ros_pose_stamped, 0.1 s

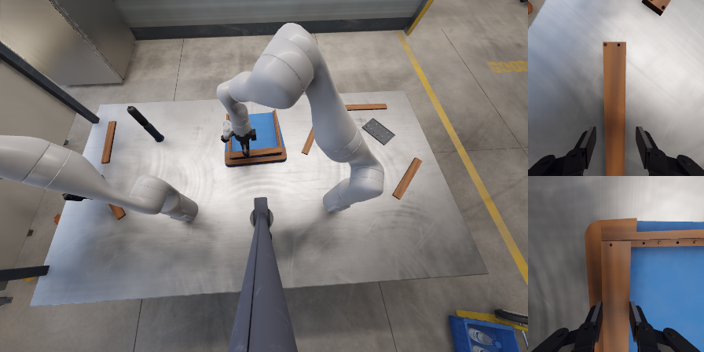R 317 52 64, -14 -5 -99, 99 3 -14, 34. L 150 699 64, 0 0 -100, 61 -79 0, 53. Camera -104 -3 800, 36 -2 -93, -6 -100 0
right_pose: {position: {x: 0.3166, y: 0.0521, z: 0.0642}, orientation: {x: -0.692, y: -0.718, z: 0.065, w: 0.033}}
right_gripper: {position: 0.0342}
left_pose: {position: {x: 0.1500, y: 0.6990, z: 0.0644}, orientation: {x: 0.946, y: 0.325, z: -0.002, w: 0.002}}
left_gripper: {position: 0.0526}

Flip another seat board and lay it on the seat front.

right_pose: {position: {x: 0.3178, y: 0.0530, z: 0.0552}, orientation: {x: -0.689, y: -0.721, z: 0.068, w: 0.036}}
right_gripper: {position: 0.0233}
left_pose: {position: {x: 0.1480, y: 0.6991, z: 0.0424}, orientation: {x: 0.946, y: 0.325, z: -0.001, w: 0.002}}
